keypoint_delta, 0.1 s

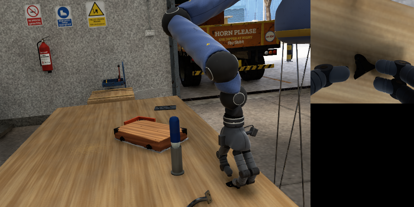R 214 439 772, 0 100 0, 32 0 -95, 37, tips 0 -30 158, 15 29 160, -15 29 160. Base. Camera 1222, -2 23 97, 100 8 0

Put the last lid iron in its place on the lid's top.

R500506500498500504501500496t500500500i500501500m500501500 B500500500
